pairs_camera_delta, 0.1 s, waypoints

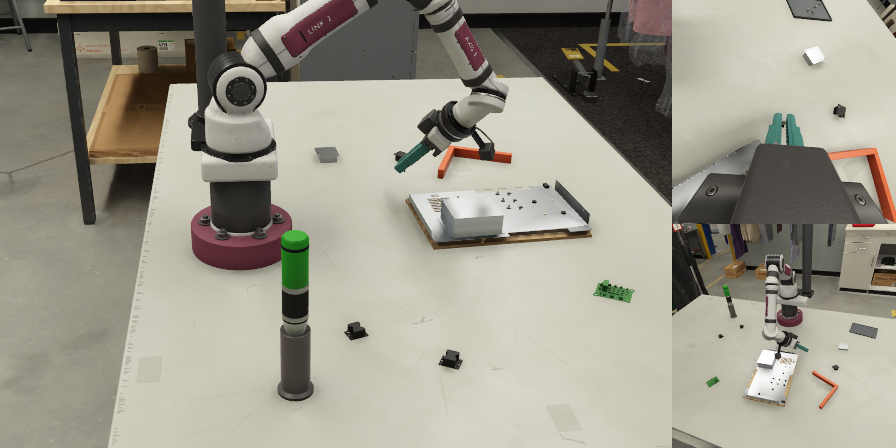R 127 -114 1669, -54 43 73, 43 -61 67, 6. Camera 1496, 2 -88 -47

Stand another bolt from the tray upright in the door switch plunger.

position x=+19 y=+13 z=-19 rotation rx=-5.0 ry=-12.0 rz=-9.2 grip=-3
